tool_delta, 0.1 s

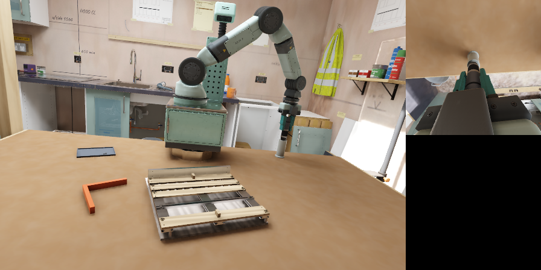R 446 244 1146, 0 100 0, -99 0 -17, 31. Camera 1160, 3 27 96, 99 -11 0

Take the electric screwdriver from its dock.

R499499474501500500469
